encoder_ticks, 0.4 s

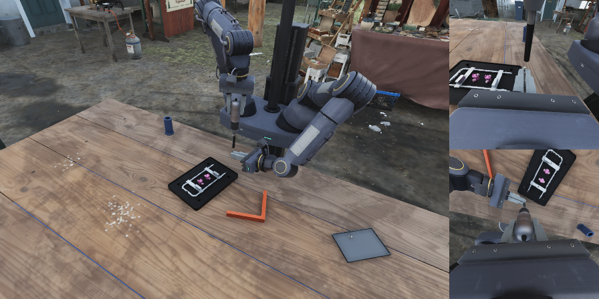R joints -26 30 17 82 -23 84 28, 421 -3 1050, 0 0 -100, 33 -94 0, 34. L joints 15 54 11 101 50 60 35, 424 7 850, -18 -94 -27, -98 19 0, 2. Torso joints 454. Base. Camera 1104 316 1474, -69 -36 -63, -48 88 2
1748,2384,2239,2985,1787,3001,2372,34,2217,2665,2173,3198,2612,2732,2448,2,454,0,0,2048

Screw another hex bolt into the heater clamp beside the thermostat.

1748,2384,2239,2984,1787,3003,2372,0,2217,2654,2174,3202,2611,2736,2453,0,455,0,0,2048
